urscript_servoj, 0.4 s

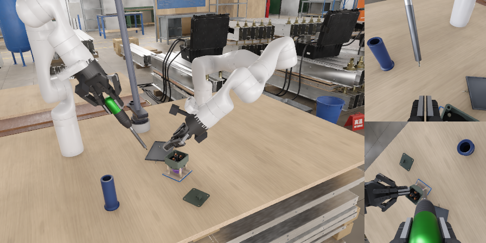R joints 23 2 24 111 -30 63 -18, 407 -191 311, 12 44 -89, -49 -75 -44, 32. L joints -14 76 -79 79 27 63 75, 465 -35 155, -41 -63 -66, -84 54 1, 2. Camera 1184 -330 605, -82 39 -43, 45 89 -3
servoj([0.4076, 0.0349, 0.4158, 1.9316, -0.5310, 1.1056, -0.3146]) # right
rq_move(159) # right
servoj([-0.2408, 1.3216, -1.3809, 1.3859, 0.4705, 1.0941, 1.3012]) # left
rq_move(249) # left

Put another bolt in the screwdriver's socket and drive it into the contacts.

servoj([0.5834, 0.0837, 0.3405, 1.7968, -0.3816, 1.1114, -0.6442]) # right
rq_move(254) # right
servoj([-0.1298, 1.3639, -1.2788, 1.0268, 0.3231, 1.5122, 1.6765]) # left
rq_move(237) # left
